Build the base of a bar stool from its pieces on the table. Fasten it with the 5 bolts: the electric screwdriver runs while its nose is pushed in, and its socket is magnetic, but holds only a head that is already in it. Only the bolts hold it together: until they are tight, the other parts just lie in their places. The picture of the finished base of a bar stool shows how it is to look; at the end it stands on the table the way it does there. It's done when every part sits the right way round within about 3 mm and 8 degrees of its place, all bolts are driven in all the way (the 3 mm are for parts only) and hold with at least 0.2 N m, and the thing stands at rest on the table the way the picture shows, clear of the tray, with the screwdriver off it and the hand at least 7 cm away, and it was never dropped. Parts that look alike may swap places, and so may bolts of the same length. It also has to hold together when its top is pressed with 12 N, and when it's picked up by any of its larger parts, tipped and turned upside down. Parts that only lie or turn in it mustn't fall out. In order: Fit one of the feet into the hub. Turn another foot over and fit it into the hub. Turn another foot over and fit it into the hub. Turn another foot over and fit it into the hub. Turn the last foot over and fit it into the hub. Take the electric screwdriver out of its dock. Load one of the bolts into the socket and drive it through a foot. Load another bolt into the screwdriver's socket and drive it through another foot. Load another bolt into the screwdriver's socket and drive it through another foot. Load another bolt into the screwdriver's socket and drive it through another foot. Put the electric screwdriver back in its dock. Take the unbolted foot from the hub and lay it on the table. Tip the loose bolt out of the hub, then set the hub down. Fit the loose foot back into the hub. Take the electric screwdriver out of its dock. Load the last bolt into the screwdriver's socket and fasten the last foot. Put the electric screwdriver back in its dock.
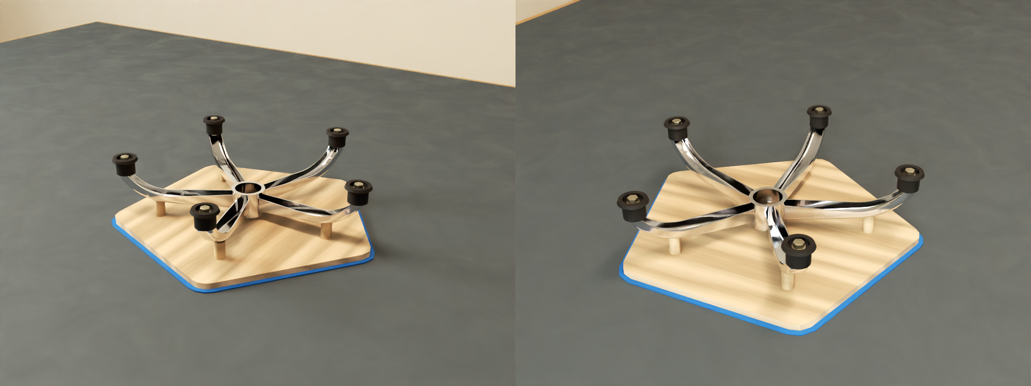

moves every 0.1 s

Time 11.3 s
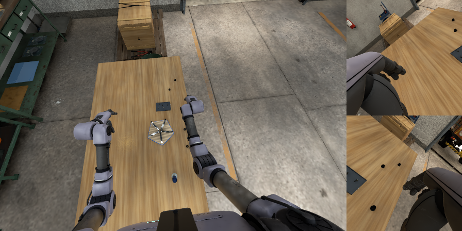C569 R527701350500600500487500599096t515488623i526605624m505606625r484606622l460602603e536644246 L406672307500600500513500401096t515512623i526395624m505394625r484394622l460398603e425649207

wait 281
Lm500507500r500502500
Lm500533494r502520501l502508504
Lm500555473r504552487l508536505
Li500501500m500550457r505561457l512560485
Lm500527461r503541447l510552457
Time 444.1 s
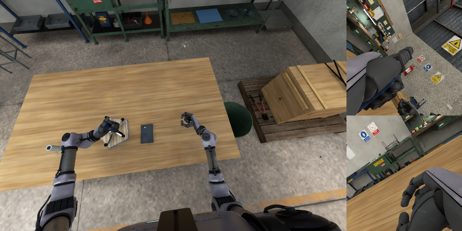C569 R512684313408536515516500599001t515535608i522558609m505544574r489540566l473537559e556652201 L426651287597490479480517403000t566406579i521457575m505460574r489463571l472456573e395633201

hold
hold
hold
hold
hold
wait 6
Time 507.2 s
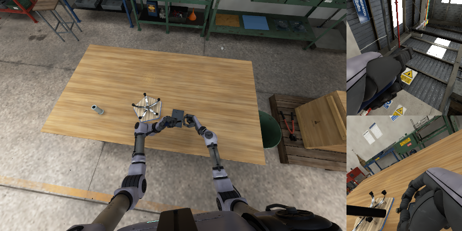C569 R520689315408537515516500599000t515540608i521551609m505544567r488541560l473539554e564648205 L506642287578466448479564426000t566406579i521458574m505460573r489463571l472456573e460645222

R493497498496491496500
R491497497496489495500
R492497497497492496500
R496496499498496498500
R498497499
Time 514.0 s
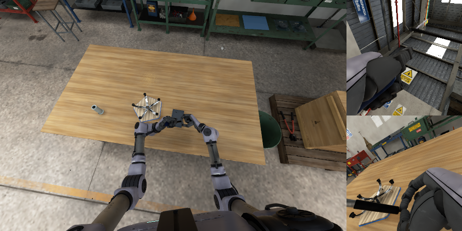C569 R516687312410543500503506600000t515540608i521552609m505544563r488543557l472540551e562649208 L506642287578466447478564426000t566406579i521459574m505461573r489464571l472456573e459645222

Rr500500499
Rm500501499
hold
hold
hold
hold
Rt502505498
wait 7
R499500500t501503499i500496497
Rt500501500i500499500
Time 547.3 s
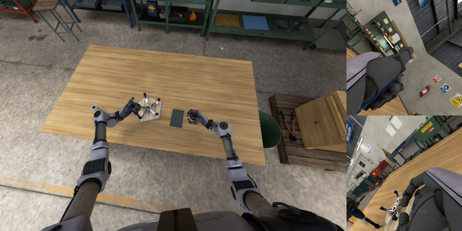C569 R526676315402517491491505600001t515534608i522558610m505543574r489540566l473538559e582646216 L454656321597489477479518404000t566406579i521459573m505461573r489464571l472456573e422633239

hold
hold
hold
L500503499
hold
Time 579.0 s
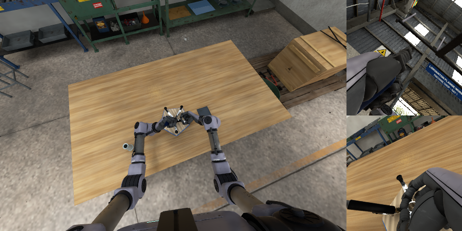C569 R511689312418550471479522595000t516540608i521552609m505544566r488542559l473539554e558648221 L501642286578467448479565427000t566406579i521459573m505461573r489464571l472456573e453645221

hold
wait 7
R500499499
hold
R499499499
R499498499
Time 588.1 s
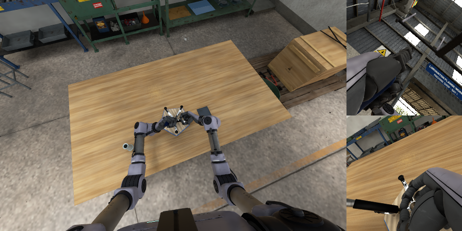C569 R510688311419550470478522595000t516540608i521552609m505544566r488542559l473539554e557648221 L501642286578467448479565427000t566406579i521459573m505461573r489464571l472456573e453646220

R500499501499498499500
R501499500502504501500
R501499499503506502500
R500500499501502501500
R499499501499498500500
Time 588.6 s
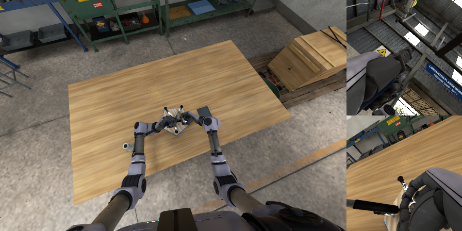C569 R510688311418550473480520596000t516540608i521552609m505544566r488542559l473539554e557649220 L501642285578467448479565427000t566406579i521459573m505461573r489464571l472456573e453645221

R500499502499498499500
hold
R500500499
hold
hold
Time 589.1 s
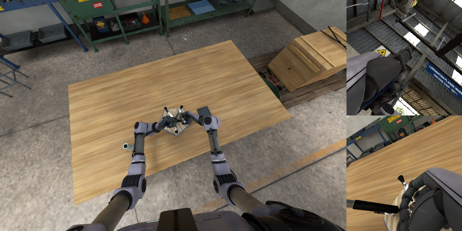C569 R510688311418550471479521595000t516540608i521552609m505544566r488542559l473539554e557648221 L501642286578467447479565427000t566406579i521459573m505461573r489464571l472456573e453645221

hold
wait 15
Ri500496498
hold
hold
hold
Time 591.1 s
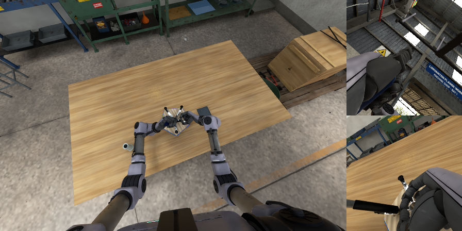C569 R510688311418550471479521595000t516540608i521552610m505544566r488542559l473539554e557648221 L501642286578467448479565427000t566406579i521459573m505461573r489464571l472456573e453645220

Rt501504498
hold
hold
hold
R500501501
R502502502
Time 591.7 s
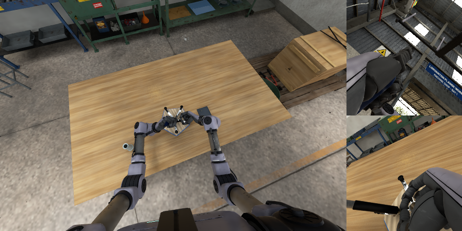C569 R510688311418550471479521595000t516540608i521552610m505544566r488542559l473539554e557648221 L501642286578467448479565427000t566406579i521459573m505461573r489464571l472456573e453645220

R505503503
R507504503
R507504502
R505503502
R503502501
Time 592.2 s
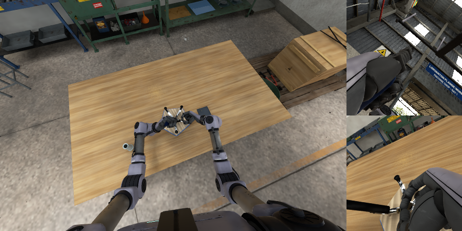C569 R513690312418550471479521595000t516540608i521552610m505544566r488542559l473539554e560648222 L501642286578467448479565427000t566406579i521459573m505461573r489464570l472456573e453645220

hold
hold
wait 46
R500500500501501501500
R501500500502504502500
R501500499504508504500
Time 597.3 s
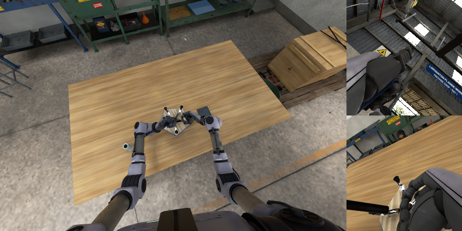C569 R513690312418550472480520596000t516540608i521552610m505544566r488542559l473539554e560648221 L501642286578467448479565427000t566406579i521459573m505461573r489464570l472456573e453646220

R499500498506512506500
R498500498508515508500
R498501498508516508500
R499500498508516508500
R499500498508515507500
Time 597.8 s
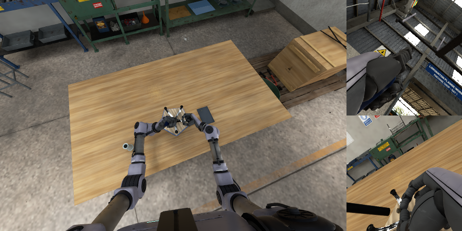C569 R513689313408540501504506600000t516540608i521552610m505544566r488542559l473539554e559649208 L501642286578467447478565427000t566406579i521459573m505461573r489464570l472456573e453645221

R499501498508515508500
R498501498508516508500
R499501497508516508500
R498501497507515507500
R498502498507514507500
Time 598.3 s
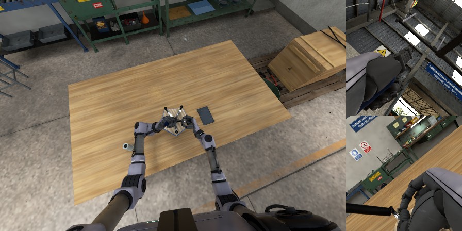C569 R512689312409525532532494595000t516540608i521552610m505544566r488542559l473539554e556648199 L501642286578467447478565427000t566406579i521459573m505461573r489464570l472456573e453645221

R498501499507513507500
R498501499506512506500
R498500499506511506500
R497499499506511506500
R499497500505510505500
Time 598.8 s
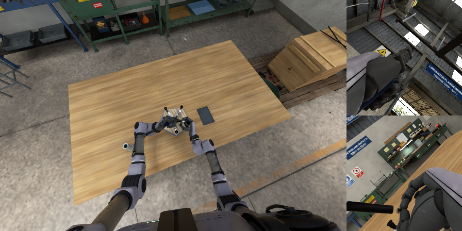C569 R511689312415512552551489586000t516540608i521552610m505544566r488542559l473539554e558648199 L501642286578467447479565427000t566406579i521459573m505461573r489464570l472456573e453645221

R499496499
hold
hold
hold
hold
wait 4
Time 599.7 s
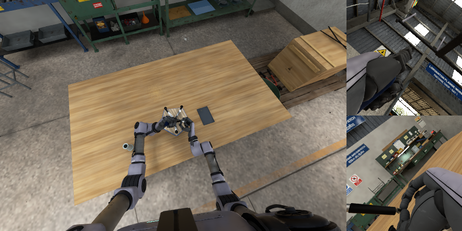C569 R511688312419508557556488582000t516540608i521552610m505544566r488542559l473539554e557648199 L501642286578467448479565427000t566406579i521459573m505461573r489464570l472456573e453645220

hold
hold
hold
hold
hold
hold
hold
Ri500497498
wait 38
R500499500
R499499499
R498499498
R498499498
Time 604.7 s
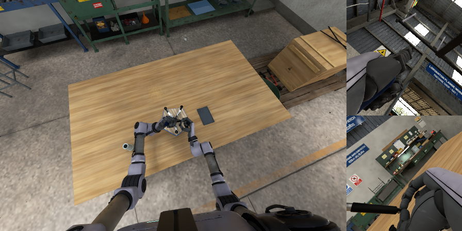C569 R510688312419508557556488582000t516540608i521552610m505544566r488542559l473539554e557648199 L501642286578467448479565427000t566406579i521459573m505461573r489464570l472456573e453645220

R499498500
hold
hold
R499499500
hold
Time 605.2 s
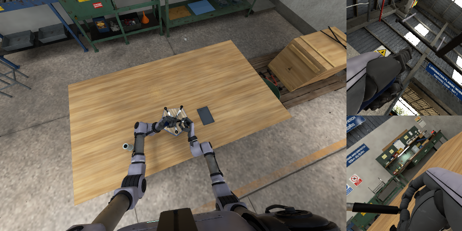C569 R510687312419508557556488582000t515540608i521552610m505544566r488542559l473539554e557648198 L501642286578467448479565427000t566406579i521459573m505461573r489464570l472456573e453645220

R500499499i500496498
hold
R501500500
R501500501t502504498
R500499502
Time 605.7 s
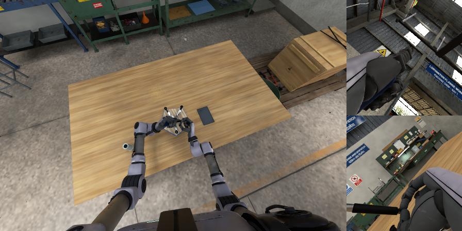C569 R510687312419508557556488582000t515540608i521552610m505544566r488542559l473539554e557648198 L501642286578467448478565427000t566406579i521459573m505461573r489464570l472456573e453646220

R498499501500498500500
R497500500497494498500
R498500500495491497500
R501499500494490496500t502505497i500495497
R502498501494490495500t501506497i499494496m500500499r500500499l500501499
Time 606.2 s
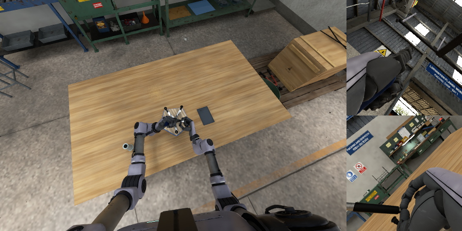C569 R509687311412515545545492589000t516540608i521552610m505544566r488542559l473539554e556648197 L501642286579467448478565427000t566406579i521459573m505461573r489464571l472456573e453646220

R502498502493489495500m500500498r500501498l500501498
R501498502492488495500m500500497
R500499502492487494500r500501498
R500499502492486494500t502506497i499493496l500501499
R500499502492486494500
